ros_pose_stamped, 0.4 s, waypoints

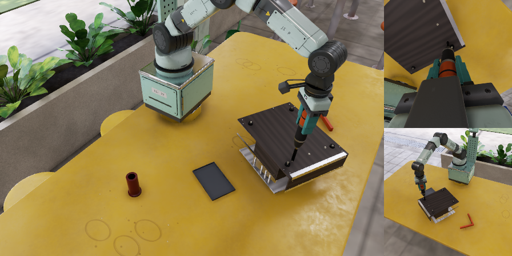R 568 -140 301, 0 1 -100, 65 -76 -1, 34. Camera 673 -879 911, -42 60 -68, 82 57 0
pose: {position: {x: 0.5676, y: -0.1402, z: 0.3005}, orientation: {x: -0.938, y: -0.345, z: 0.001, w: 0.004}}
gripper: {position: 0.0338}

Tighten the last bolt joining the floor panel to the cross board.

pose: {position: {x: 0.5676, y: -0.1400, z: 0.2966}, orientation: {x: -0.938, y: -0.345, z: 0.001, w: 0.003}}
gripper: {position: 0.0000}
